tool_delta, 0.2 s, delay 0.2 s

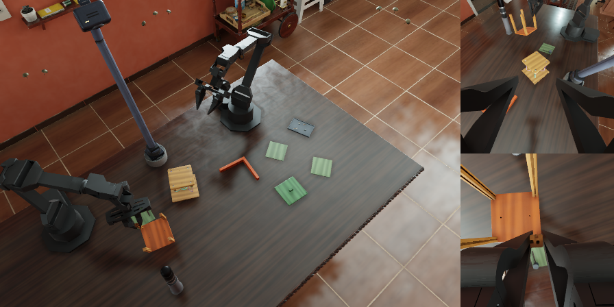R -371 1142 490, 10 99 -12, -92 5 -38, 11. L -136 1002 916, -41 64 -65, -84 0 54, 50. Camera 1317, -3 82 57, 100 3 0

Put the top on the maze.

R480467492508502468496 L500500500
